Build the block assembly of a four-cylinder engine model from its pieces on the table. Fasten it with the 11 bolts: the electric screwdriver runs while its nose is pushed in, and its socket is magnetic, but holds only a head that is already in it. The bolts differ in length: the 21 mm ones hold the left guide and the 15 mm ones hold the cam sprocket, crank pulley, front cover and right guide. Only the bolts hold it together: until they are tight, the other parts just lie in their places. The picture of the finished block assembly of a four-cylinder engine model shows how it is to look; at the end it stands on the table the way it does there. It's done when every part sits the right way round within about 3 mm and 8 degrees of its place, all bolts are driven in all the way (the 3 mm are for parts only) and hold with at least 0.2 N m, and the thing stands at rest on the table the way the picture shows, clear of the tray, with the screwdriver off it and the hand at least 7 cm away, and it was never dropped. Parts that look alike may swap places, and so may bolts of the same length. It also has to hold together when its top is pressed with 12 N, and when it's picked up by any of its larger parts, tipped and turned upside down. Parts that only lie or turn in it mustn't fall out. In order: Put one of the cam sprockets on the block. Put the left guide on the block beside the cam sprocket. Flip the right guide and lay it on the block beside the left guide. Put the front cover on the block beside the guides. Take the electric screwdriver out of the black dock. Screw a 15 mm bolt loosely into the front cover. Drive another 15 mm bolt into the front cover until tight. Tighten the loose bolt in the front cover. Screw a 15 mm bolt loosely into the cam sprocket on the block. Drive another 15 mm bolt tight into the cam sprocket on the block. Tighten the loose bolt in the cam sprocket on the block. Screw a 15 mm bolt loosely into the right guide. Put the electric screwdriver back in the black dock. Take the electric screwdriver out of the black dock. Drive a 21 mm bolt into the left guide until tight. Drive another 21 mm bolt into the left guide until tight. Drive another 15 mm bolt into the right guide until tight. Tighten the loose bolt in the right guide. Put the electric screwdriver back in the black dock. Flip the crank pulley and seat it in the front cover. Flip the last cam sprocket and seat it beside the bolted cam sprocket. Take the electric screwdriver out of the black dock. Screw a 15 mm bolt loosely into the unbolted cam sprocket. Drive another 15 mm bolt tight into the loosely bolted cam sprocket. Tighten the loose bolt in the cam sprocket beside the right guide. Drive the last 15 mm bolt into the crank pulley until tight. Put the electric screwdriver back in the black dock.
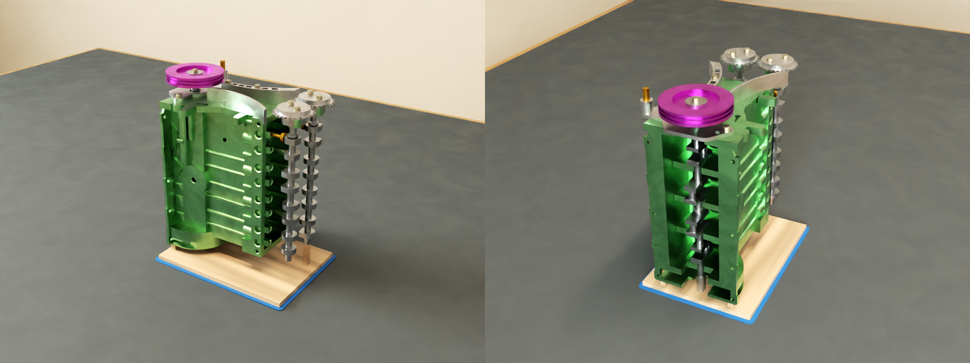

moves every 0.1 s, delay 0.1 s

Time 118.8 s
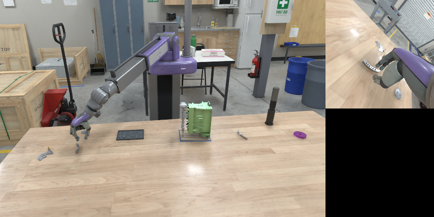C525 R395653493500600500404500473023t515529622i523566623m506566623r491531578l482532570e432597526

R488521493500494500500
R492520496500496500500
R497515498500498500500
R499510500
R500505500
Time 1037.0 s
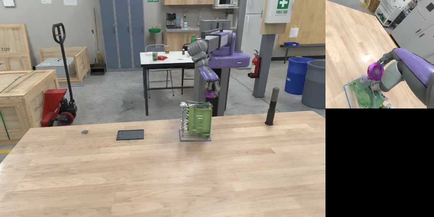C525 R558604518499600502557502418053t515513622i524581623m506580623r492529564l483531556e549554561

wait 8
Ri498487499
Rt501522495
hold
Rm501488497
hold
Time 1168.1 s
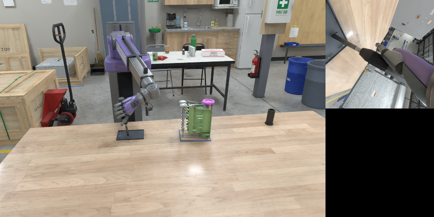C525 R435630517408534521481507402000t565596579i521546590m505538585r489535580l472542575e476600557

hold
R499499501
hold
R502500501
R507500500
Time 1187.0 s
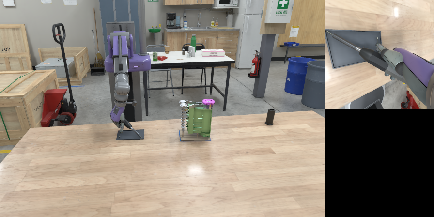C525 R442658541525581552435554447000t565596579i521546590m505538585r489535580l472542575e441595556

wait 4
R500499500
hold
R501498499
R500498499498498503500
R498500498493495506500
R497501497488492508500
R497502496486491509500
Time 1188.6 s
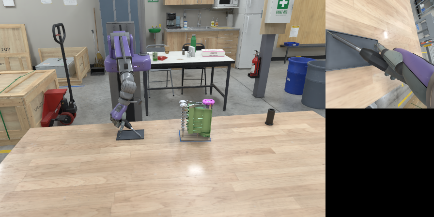C525 R438660537500596527439522423000t565596579i521546590m505538585r489535580l472542575e447598571

R497500495485491509500
R497500496485491509500
R498499496485492509500r500499496
R498498496485492509500
R498498496485491509500
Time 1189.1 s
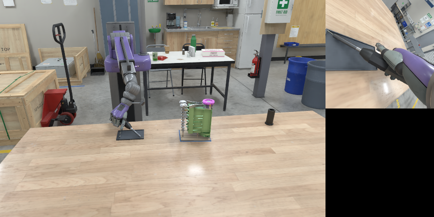C525 R436660534484599505449496414000t564596579i521546590m505538585r489535580l472542574e449602580

R498498495485491509500r500499495
R498498496485491509500
R498497496485492509500
R498497496485492509500m500499495
R498497496486492509500
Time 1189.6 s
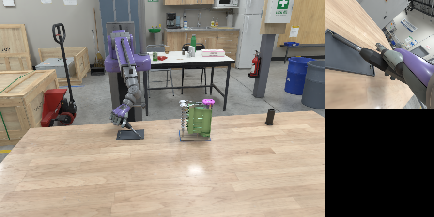C525 R434659530469592475465465413000t565596579i521546590m505538584r489534579l472542574e449612591

R498497496486492509500
R498497497485492508500
R499497497485492508500
R499496496486492509500
R500496496486492509500
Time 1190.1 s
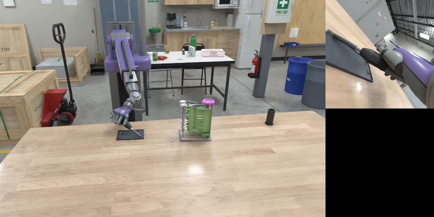C525 R434658527461577450484440421000t565596579i521546590m505538584r489534579l472541574e447622596

R500498497488494506500m500499495
R499501499492496501500
R499504500496499498500
R499504501497500497500
R500503501
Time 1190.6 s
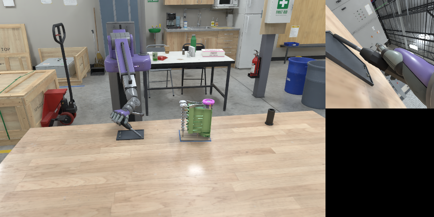C525 R433658525462566436492428431000t564596579i521546589m505538584r489534579l472541574e445629598

R500501500
hold
hold
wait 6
R499496501
R497491503
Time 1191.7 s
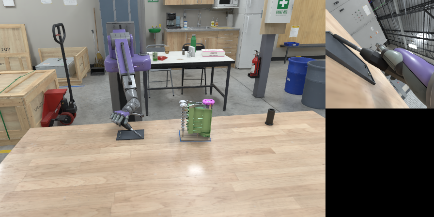C525 R433659525463566435491427432000t564596579i521546589m505538584r489534579l472541574e445630598

R496485504
R495482505
R495485504
hold
hold
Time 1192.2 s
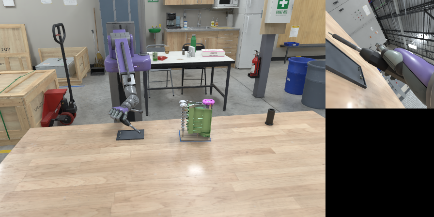C525 R432653527462566435492428431000t565596579i521546589m505538584r489534579l472541574e444624600

hold
R500498500501500499500
hold
hold
R499499501
hold
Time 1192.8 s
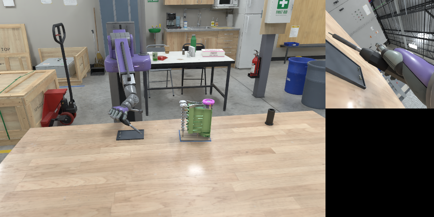C525 R432653527463567435491428431000t565596579i521545589m505538584r489534579l472541574e444624600

hold
R499498501500500499500
hold
hold
hold
R500499501
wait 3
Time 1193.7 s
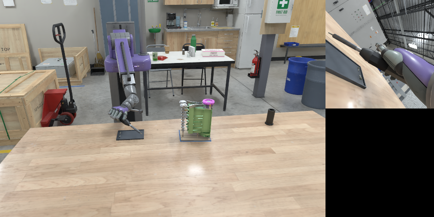C525 R432653527463567435491428431000t565596579i521545589m505538584r489534579l472541574e444624600

hold
hold
hold
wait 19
R502493500
R507487498501501501500
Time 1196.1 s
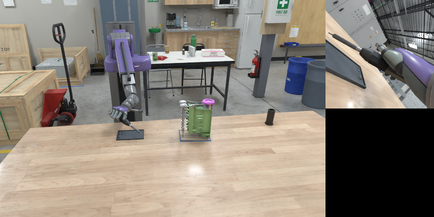C525 R432653527463567435491428431000t565596579i521545589m505538584r489534579l472541574e444624600

R514479495502501503500
R521473493502502505500
R526467493503501507500
R528463492505500509500
R528461493506499510500
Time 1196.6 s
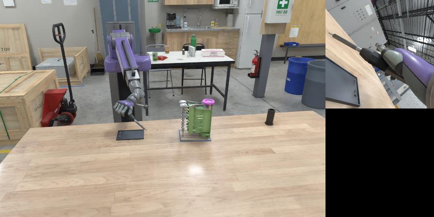C525 R442639523455565439497431428000t565596579i521545589m505538584r489534579l472541574e454612596

R528461493506499511500
R527461494506498512500
R527461493506497512500
R528461493507496513500
R527463493507496513500i500498495
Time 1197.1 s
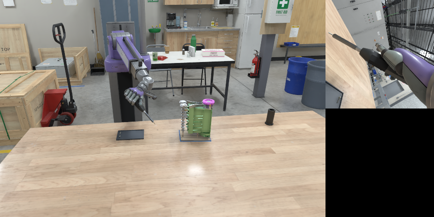C525 R455622520444561444512439421000t565596579i521545589m505538584r489534579l472541574e465599593

R527463494507495513500
R526463495507494513500
R526464496508494513500
R526464496508494514500
R527464497508493514500
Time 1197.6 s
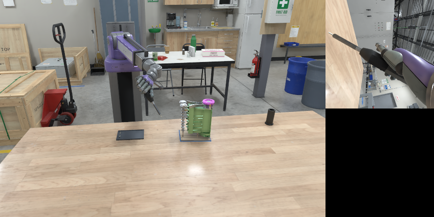C525 R470602517434553447534458416000t565596579i521545589m505538584r489534579l472541574e478580588

R527465498508493513500
R529466498508492512500
R531467497508491512500
R533468497508490512500
R534470497509490512500
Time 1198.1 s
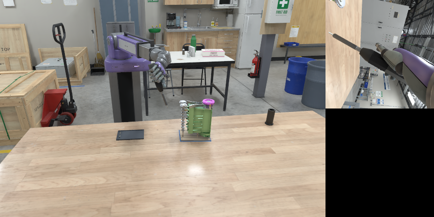C525 R485586515430545444553480418000t565596579i521545589m505538584r489534579l472541574e489565586

R536472497510490511500
R538473497510489511500
R539476496510488510500
R539481495510488508500
R537485494509489507500
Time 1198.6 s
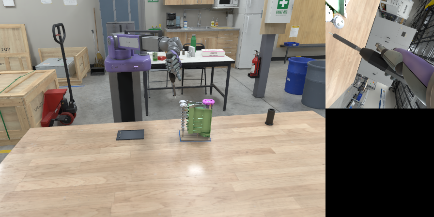C525 R503575512432541439568503426000t565596579i521545589m505538584r489534579l472541574e500553583

R532489494508491505500
R521497496505494503500
R509505499503497500500
R501507501
R499504501500499499500
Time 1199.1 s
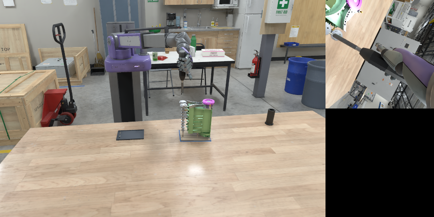C525 R515574510436543436575514435000t565596579i521545589m505538584r489534579l472541574e509548578

hold
hold
hold
hold
hold
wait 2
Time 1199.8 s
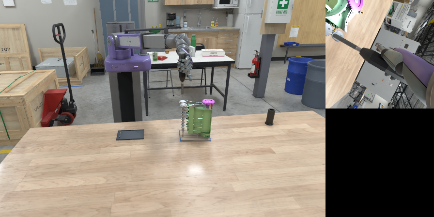C525 R515575510437542435575514435000t565596579i521545589m505538584r489534579l472541574e509548578

hold
hold
hold
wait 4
R499497502501500500500
hold
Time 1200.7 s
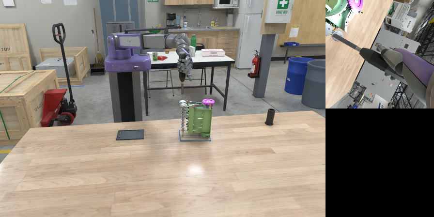C525 R515575510436542435575514435000t565596579i521545589m505538584r489534579l472541574e509548578

R499498501
hold
hold
hold
hold
hold
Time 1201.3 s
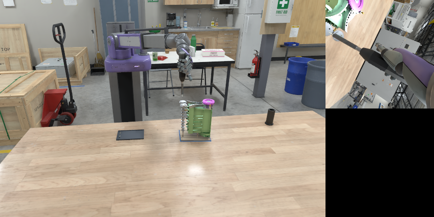C525 R515575510436542436575514435000t565596579i521545589m505538584r489534579l472541574e509548578

hold
hold
hold
hold
hold
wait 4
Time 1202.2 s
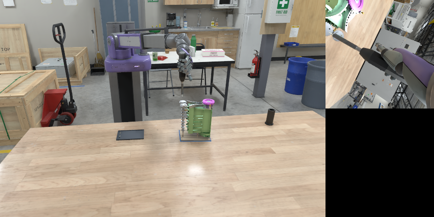C525 R515575510436542436575514435000t565596579i521545589m505538584r489534579l472541574e509548578

hold
hold
hold
hold
hold
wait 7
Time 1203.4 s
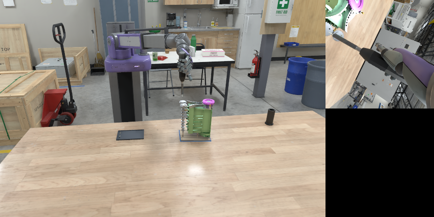C525 R515575510436542436575514435000t565596579i521545589m505538584r489534579l472541574e509548578

hold
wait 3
R498499501
R497502501
R497504501
R498505501
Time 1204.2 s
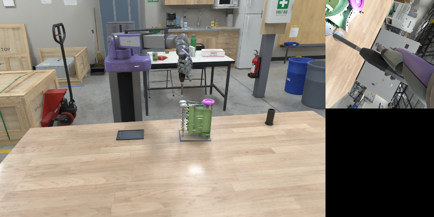C525 R514576510436542436575514435000t565596579i521545589m505538584r489534579l472541574e509549578

R498505501
R498505501
R498504501
hold
hold
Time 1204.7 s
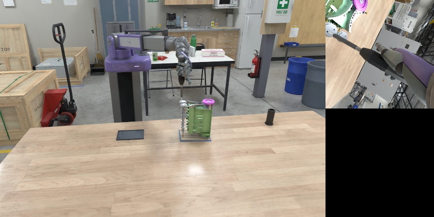C525 R514579510436542436575514435000t565596579i521545589m505538584r489534579l472541574e508552578

hold
hold
hold
hold
hold
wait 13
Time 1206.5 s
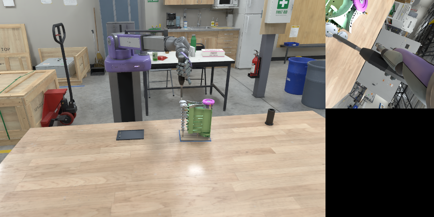C525 R514579510436542436575514435000t565596579i521545589m505538584r489534579l472541574e508552578

hold
hold
hold
hold
hold
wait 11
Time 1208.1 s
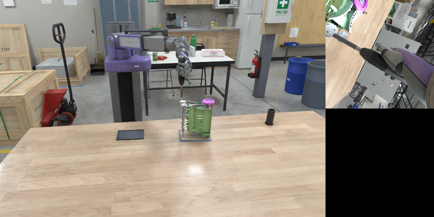C525 R514579510436542436575514435000t565596579i521545589m505538584r489534579l472541574e508552578

hold
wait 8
R499499501
hold
R499499501
R499499501
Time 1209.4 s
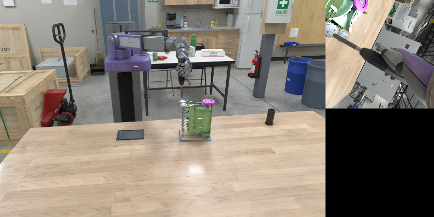C525 R514579510436542436575514435000t565596579i521545589m505538584r489534579l472541574e508552578

hold
R499499501
R499499501
R499500501
hold
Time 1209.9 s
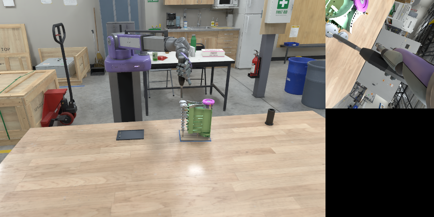C525 R514580510436542436575514435000t565596579i521545589m505538584r489534579l472541574e508553578

R499499502
R499499502
hold
R499500501
hold
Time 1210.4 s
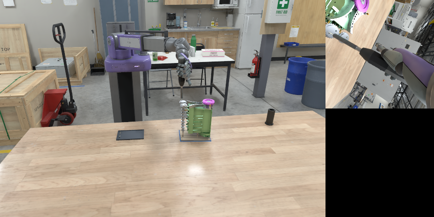C525 R514581510436542436575514435000t565596579i521545589m505538584r489534579l472541574e508553578

R499500501
R499498501m500499495
hold
hold
hold
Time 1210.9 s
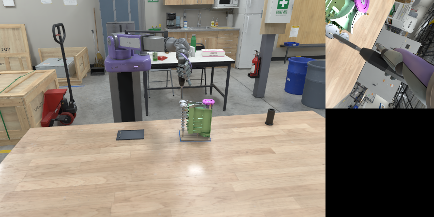C525 R514581510436542436575515435000t565596579i521545589m505538584r489534579l472541574e508553578

hold
hold
hold
hold
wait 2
R499499501501499500500
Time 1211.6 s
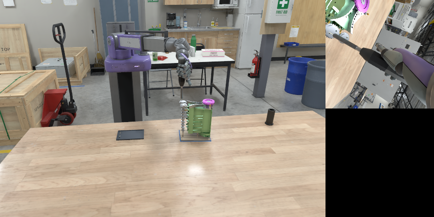C525 R514581510436542436575515435000t565596579i521545589m505538584r489534579l472541574e508553578

hold
hold
hold
hold
hold
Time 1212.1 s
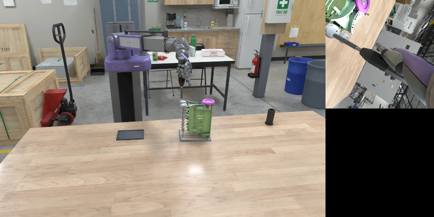C525 R514581510437543435575515436000t565596579i521545589m505538584r489534579l472541574e508553578

hold
hold
hold
hold
hold
